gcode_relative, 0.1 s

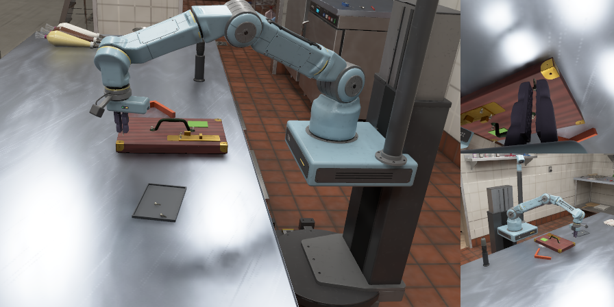R 703 167 85, -5 -6 -100, 96 -28 -3, 6. Base. Camera 579 1364 586, -13 -89 -43, -99 11 7

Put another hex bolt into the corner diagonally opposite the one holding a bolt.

G91 G1 X4.2 Y-7.3 Z-2.2 A-2.1 B1.0 C-2.2 S0.0
